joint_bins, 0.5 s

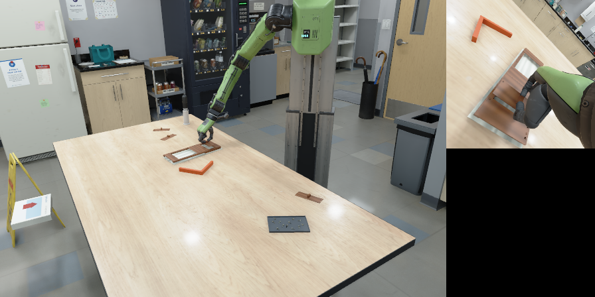R joints -36 41 61 -3 62, 143 -549 39, -7 -4 -100, 85 -53 -4, 4, tips 18 33 107, 18 60 108, 6 45 63, -10 43 56. Torso joints 917. Base. Camera 1805 180 778, -86 -32 -40, -34 94 -4

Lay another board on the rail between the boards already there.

137 122 114 137 121 0 127 128 128 128 128 128 128 128 128 128 128 128 128 128 128 128
